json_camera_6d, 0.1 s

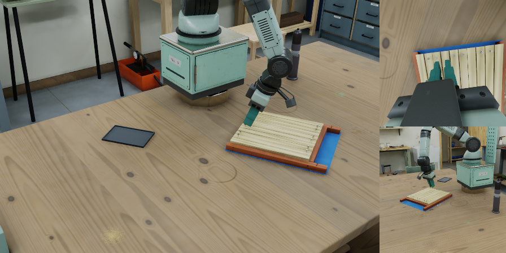R 190 -21 1442, -32 74 59, 37 -47 80, 12. Camera 778, 0 -87 -50
{"arm": {"position": [0.190, -0.021, 1.442], "rotation": [-0.871, -0.475, 0.127, 0.374, -0.473, 0.798], "gripper": 0.012}}

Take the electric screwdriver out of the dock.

{"arm": {"position": [0.220, -0.057, 1.455], "rotation": [-0.917, -0.398, 0.029, 0.256, -0.529, 0.809], "gripper": 0.052}}
